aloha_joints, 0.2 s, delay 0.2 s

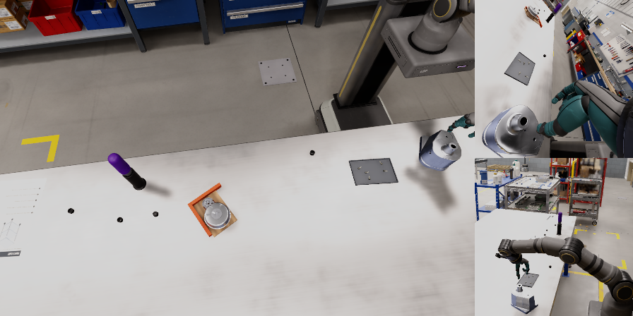R joints -12 50 -32 62 -10 87 105, 522 -143 167, -7 3 -100, -47 -88 1, 30, tips 12 10 105, 13 68 105, 5 37 62. Torso joints 505. Base. Camera 876 -850 870, -46 2 -89, 12 99 -4
[-0.204, 0.873, -0.557, 1.091, -0.183, 1.516, 1.836, 0.38, 0.012, 0.010, 0.105, 0.013, 0.068, 0.105, 0.005, 0.037, 0.062, 0.505, 0.000, 0.000, 0.000]

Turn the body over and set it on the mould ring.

[-0.202, 0.874, -0.557, 1.090, -0.183, 1.516, 1.834, 0.37, 0.013, 0.010, 0.105, 0.013, 0.068, 0.106, 0.005, 0.037, 0.062, 0.505, -0.005, 0.022, 0.000]
